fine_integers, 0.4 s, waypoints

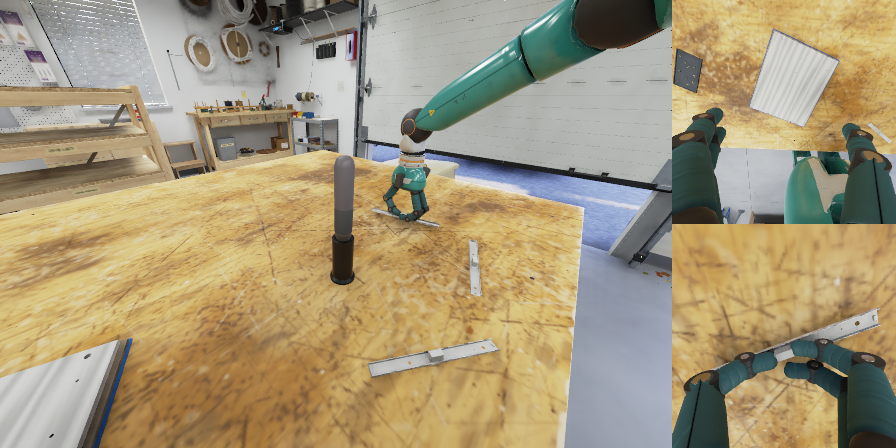R 428 -578 13, 0 0 -100, -100 9 0, 8, tips 0 -15 129, 12 14 131, -12 7 128. L 422 223 391, 0 0 -100, 0 -100 0, 126, tips 0 75 145, 12 -74 147, -12 -74 147. Base. Head -45 30. Camera 172 -64 307, 61 -61 -50, -71 -71 0
42827,-57770,1255,-21186,23146,-11,848,0,-1476,12931,1152,1449,13131,-1151,715,12825,42159,22288,39103,31413,-11,-1,12610,0,7515,14544,1151,-7407,14654,-1152,-7407,14654,0,0,0,-7868,5225

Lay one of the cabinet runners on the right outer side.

42827,-57770,5255,-21333,23009,-16,0,0,-1029,12664,1151,727,12797,-1151,745,12834,42195,22307,39107,31418,-13,-17,12610,0,7515,14544,1151,-7407,14654,-1152,-7407,14654,38,-28,0,-7851,5229
